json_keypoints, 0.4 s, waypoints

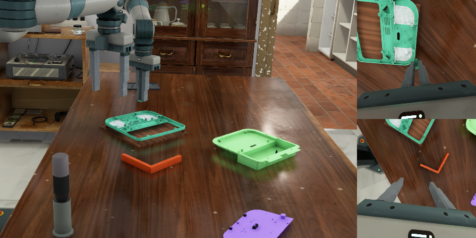R 454 -334 235, 0 0 -100, 86 -50 0, 86. L 534 96 81, 0 0 -100, -80 60 0, 12. Base. Camera 600 -1763 654, 4 94 -33, 100 -3 4
{"right": {"points": [453.7, -334.2, 355.3, 408.4, -307.4, 235.2, 499.9, -360.6, 235.4]}, "left": {"points": [534.2, 95.9, 201.1, 521.2, 105.1, 81.2, 546.4, 86.0, 81.1]}, "base": [0.0, 0.0, 0.000]}

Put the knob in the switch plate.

{"right": {"points": [453.8, -334.8, 355.1, 408.3, -307.8, 235.1, 499.9, -361.0, 235.1]}, "left": {"points": [520.6, -0.7, 203.8, 512.0, 9.2, 83.8, 529.5, -11.1, 83.8]}, "base": [-0.2, 0.0, 0.000]}
